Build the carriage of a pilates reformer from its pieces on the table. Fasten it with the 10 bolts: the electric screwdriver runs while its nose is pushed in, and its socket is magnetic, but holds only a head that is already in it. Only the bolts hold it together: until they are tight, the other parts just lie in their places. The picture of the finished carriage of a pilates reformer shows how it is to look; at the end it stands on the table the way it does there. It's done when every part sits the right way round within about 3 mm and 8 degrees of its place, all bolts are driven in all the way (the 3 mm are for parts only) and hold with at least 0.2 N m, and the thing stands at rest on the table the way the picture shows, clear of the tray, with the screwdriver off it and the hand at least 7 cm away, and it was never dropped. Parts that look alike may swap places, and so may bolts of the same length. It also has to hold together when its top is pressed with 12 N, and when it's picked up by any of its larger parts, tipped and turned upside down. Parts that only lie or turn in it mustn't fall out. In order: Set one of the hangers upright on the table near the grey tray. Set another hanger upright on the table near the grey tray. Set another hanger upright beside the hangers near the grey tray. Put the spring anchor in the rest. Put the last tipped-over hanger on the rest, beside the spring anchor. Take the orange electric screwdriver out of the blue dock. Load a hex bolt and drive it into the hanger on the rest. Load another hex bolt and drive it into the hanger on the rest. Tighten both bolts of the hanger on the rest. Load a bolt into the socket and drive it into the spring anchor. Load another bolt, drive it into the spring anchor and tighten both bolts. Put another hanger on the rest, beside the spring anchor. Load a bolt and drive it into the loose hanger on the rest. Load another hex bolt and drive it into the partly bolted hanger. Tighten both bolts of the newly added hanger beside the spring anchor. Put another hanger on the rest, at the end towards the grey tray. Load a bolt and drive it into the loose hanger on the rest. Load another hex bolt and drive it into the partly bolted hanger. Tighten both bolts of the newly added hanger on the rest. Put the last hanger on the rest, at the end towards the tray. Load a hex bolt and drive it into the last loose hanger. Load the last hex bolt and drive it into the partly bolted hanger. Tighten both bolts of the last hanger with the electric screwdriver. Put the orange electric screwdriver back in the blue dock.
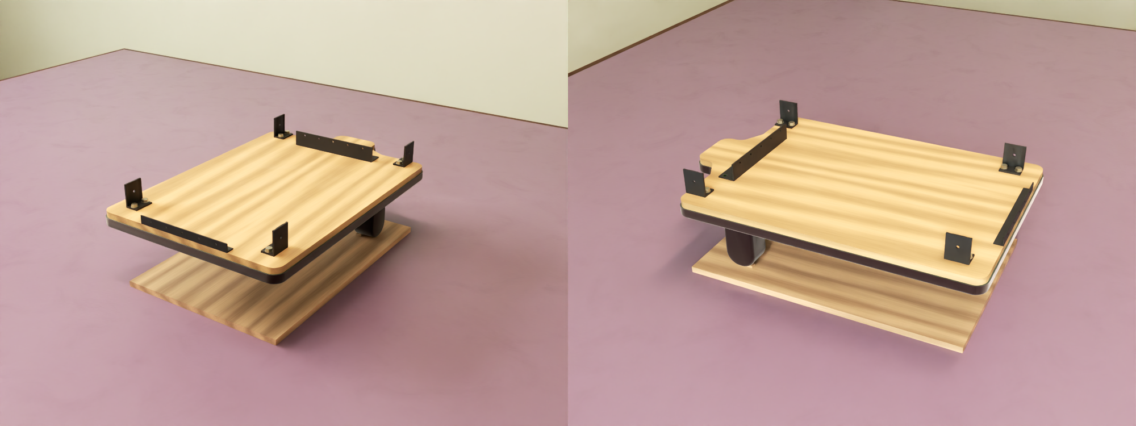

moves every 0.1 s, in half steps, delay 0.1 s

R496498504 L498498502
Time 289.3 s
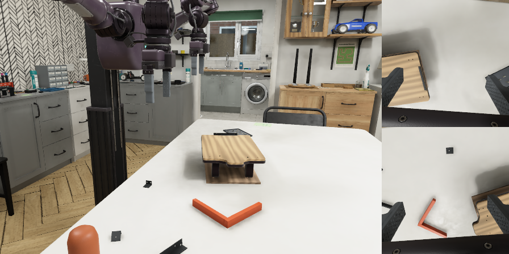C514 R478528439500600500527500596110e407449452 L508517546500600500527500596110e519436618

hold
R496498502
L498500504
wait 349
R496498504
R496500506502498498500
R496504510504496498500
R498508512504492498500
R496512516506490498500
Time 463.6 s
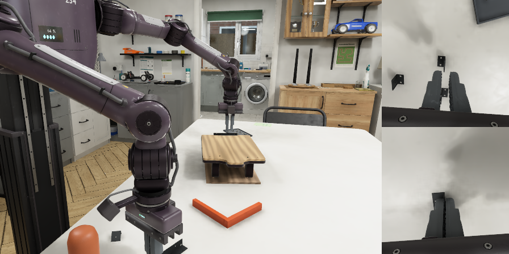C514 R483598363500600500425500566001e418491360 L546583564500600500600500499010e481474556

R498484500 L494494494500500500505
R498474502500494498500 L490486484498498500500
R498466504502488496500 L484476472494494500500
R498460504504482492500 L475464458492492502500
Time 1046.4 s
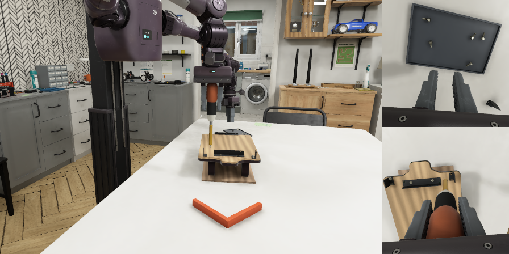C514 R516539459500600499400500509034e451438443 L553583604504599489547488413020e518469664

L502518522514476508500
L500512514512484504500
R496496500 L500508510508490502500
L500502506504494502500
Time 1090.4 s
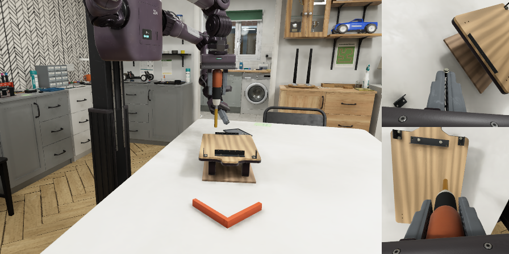C514 R523529486500600499401500487034e464435452 L541572551530556423428461443002e520480658

R524482592502480500500 L485490456489514470500
R524486592502480500500e551492555 L483490456489512468500
R522490590500480498500 L483490458489512468500
R520494590500478498500 L483492458491512468500
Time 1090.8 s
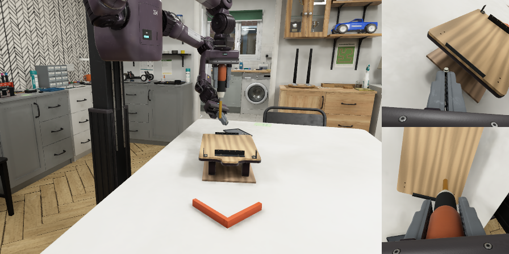C514 R529526506500600499404499472034e475433464 L538570542534542416414476454002e522487651

R518498588500480500500 L483494458491510468500
R515504576500482500500 L485496462492508472500
R513508564502484498500e531504553 L487496466492506476500
R509508546502488498500 L490496474494504482500
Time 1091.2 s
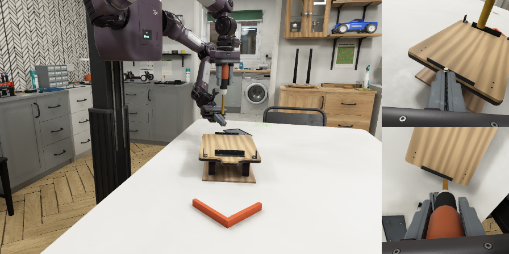C514 R534527525500600499409500458034e483434477 L536569533535529411408493462002e522495644

R504506526500492500500 L492498484498502488500
R500502512 L494498492500502494500
hold
R496498500 L498500500
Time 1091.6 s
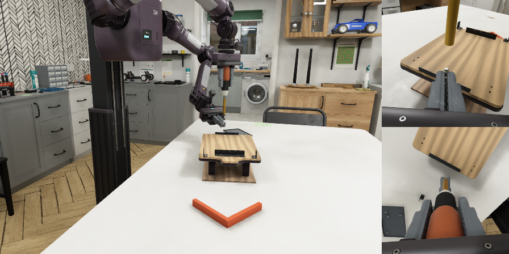C514 R535528530500600499412499453034e485434480 L535569530535524410407500464002e522497642

hold
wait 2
L498498498500500498500
hold
hold
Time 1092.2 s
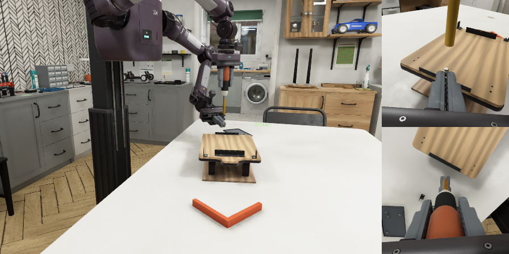C514 R535529530500600499412500453034e485435480 L535569530535524410407500464002e522497642

L496498500
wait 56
R498502500
R498508500
R496514500
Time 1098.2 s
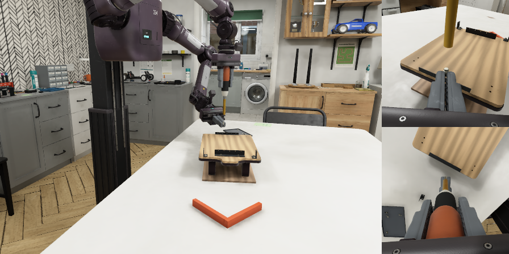C514 R535529530500600499412500453034e485435480 L535569530535524410407500464002e522497642

R496522500
R496524500
R496520500
R496514500
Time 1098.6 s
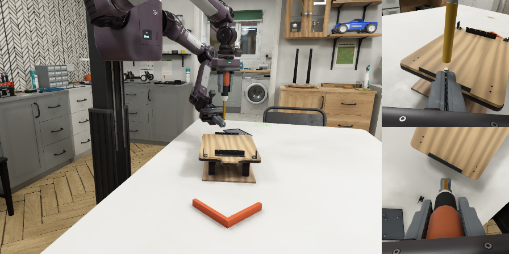C514 R535535531500600499412499453034e487438481 L535569530535524410407500464002e522497642

R496508500
hold
hold
hold
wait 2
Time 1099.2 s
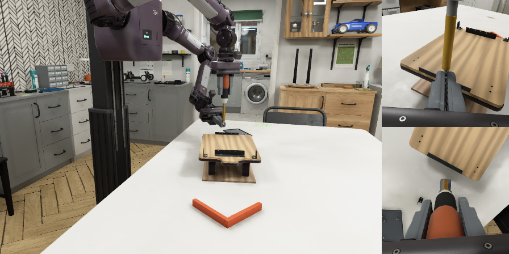C514 R535536531500600499412500453034e487439481 L535569530535524410407500464002e522497642

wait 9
R496498498
R496502498
R496504500
R498502500
R498500500500512498500
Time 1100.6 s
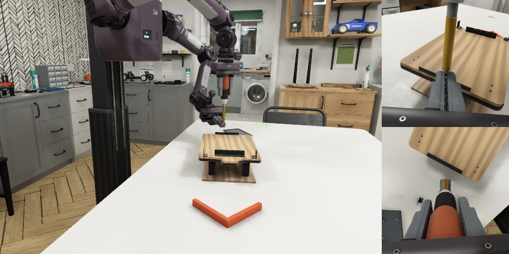C514 R535537531500600499412499453034e487440481 L535569531535524410407500464002e522497642

R496500498500554498500 L498496498498500500500
R496500498502594498500e502524492
R496500498502612500500e502510496
R496498500502616500500e502498504
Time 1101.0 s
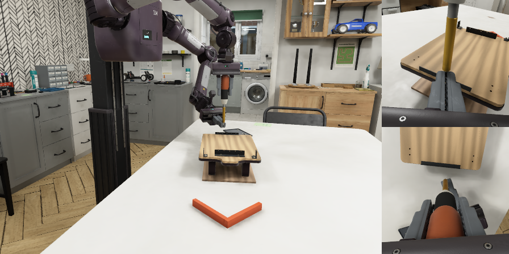C514 R535537530500600499401500512034e488442480 L535569530535524410407500464001e522497642

R496498500500616498500e502502502
R494498500500600500500e500498504
R496498500502540500500
R496498498502482500500e500486508
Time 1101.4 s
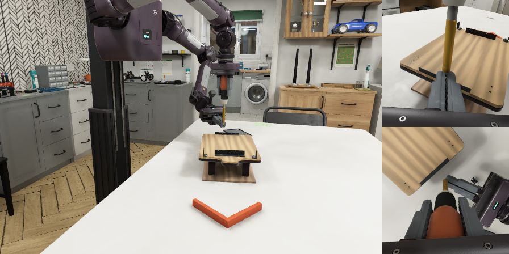C514 R535538531500600499428501569034e488442480 L535569530535523409407500464001e522497642

R498496498500476500500
hold
R496498500500498500500
hold
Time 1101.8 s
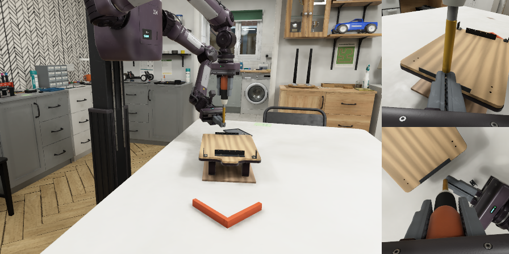C514 R535538530500600499420501560034e487439481 L535569530535523409407500464002e522497642

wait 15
L496498500500500500515
L496498500500500500510
hold
L498498498
hold
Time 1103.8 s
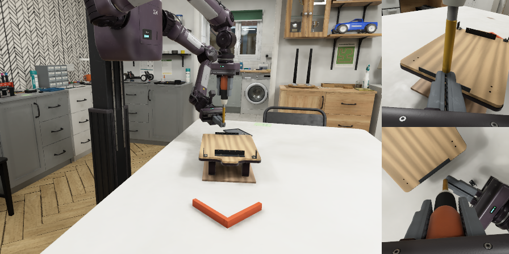C514 R535538531500600499420500560034e487439481 L535569531535523409407500463002e522497642

hold
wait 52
L496500502
L496500506
R496496498 L494498512
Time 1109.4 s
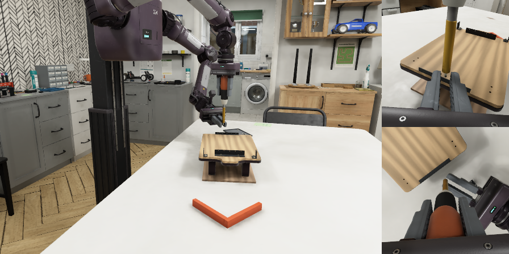C514 R535538531500600499420500560034e487440481 L534569531535524409407500464012e521497642

R496494496 L490496518
R494488488500496500500 L487494528
R490482476500494500500 L485492538502500500538
R485478456500490500500 L485490544506500500500
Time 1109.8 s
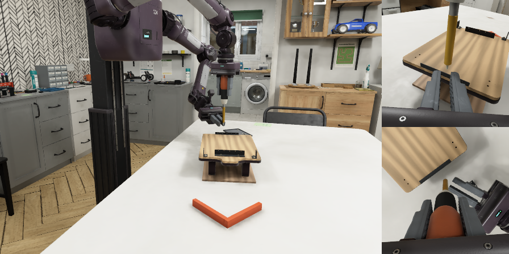C514 R534536529500600499419500558034e486438479 L533568536535524410407500463012e520495647

R483478438500484500500 L487490544508500500500
R481482424500482500500 L493492536516502500500e491468542
R477488418500482500500 L500496528524504502500
R475490416500482500500e457484449 L508498520528504504500
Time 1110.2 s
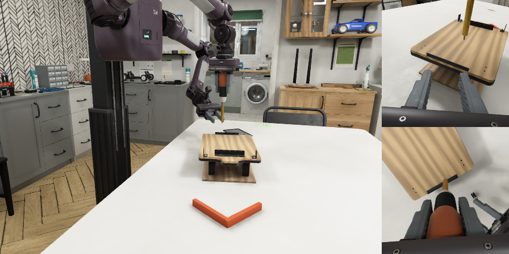C514 R531533515500600499412500548034e478435467 L531567545535533412407503464049e518487656

R474494414500482500500 L512502516530504503500
R476498414500482500500 L514502516530504503500
R476500414500480500500e457492459 L514502516532504505500
R476502412500480500500 L514502516532506505500
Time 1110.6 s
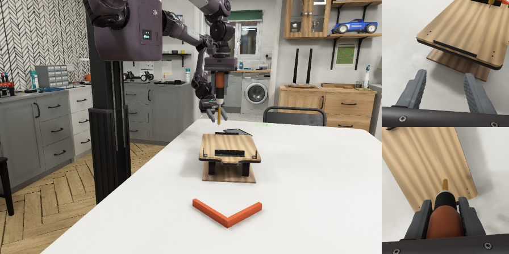C514 R526532496500600499406500535034e468432457 L534567549531553421405508468050e519478659

R474504412500482500500 L514502516532506503500
R474508412500482500500e455514463 L514504516532506503500
R474510414500482500500 L514504516532506505500
R477512422500482500500 L514506518532506507500
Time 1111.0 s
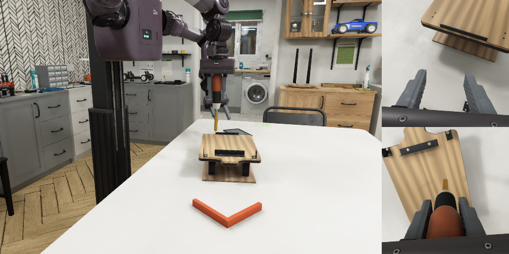C514 R521534477500600500402500521034e457434448 L538569552525571435404511475050e521473659

R481514434498484498500e472526473 L512504518530508507500
R485514452498488498500 L512506522530508505500
R487512468500492500500 L514508522532508505500
R494506484 L512510520532508507500
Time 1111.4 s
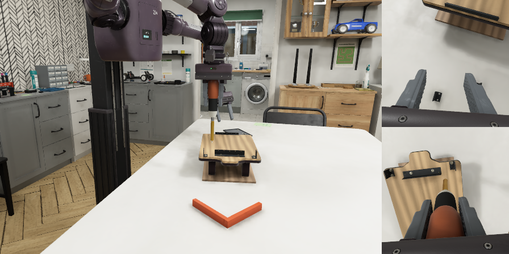C514 R518538465500600499401500511034e452438444 L541570556519584449402512482050e524470656

R498500496 L512510518530508507500
L510512518530508509500
L508514520530508509500
L506516518530508509500
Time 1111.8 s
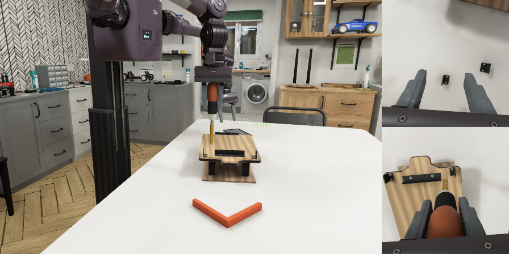C514 R517539462500600499400500509034e452438443 L544573561510595472401508491050e532467643

L502518514530510509500
L502516512528508508500
L500514510524506508500
L500512508518506506500
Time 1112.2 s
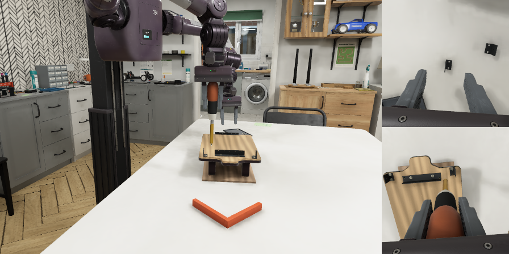C514 R517539462500600499400500509034e452438443 L546577563503600492400503499050e537467630

L498508506510504504500
L498504504506502502500
L498500502
hold
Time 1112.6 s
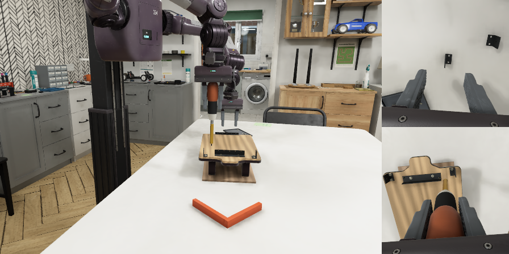C514 R517539462500600499400500509034e452438443 L546578564500600500400500502050e538468626

hold
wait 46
R496498500
R490502498
R484506498
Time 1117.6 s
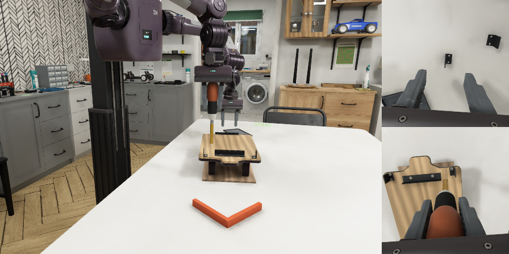C514 R517539462500600499400500509034e451438443 L546578564500600500400500501050e538468626

R480510496
R480512496
R486514500
R492514502
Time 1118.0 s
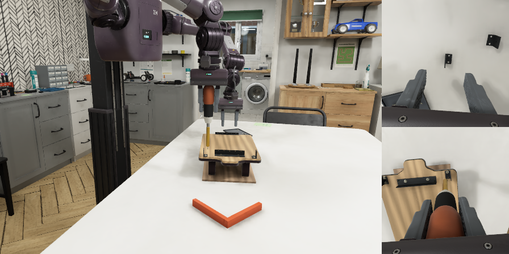C514 R513542461500600500400500509034e449440441 L546578564500600500400500502050e538468626

R496512502e506516498
R496508502
R498502500e504516498
R498498502
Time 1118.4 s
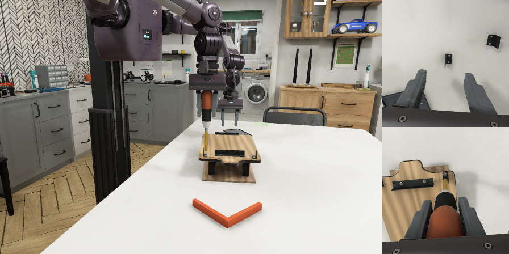C514 R513545461500600499400500509034e449443441 L546578564500600500400500501050e538468626

hold
hold
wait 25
R498498502
R498502504
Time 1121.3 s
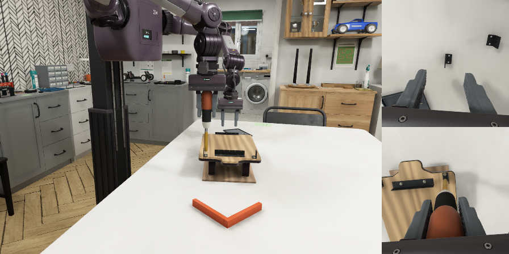C514 R513545461500600500400500509034e449444440 L546578564500600500400500501050e538468626

R496504504
R496504502
hold
hold
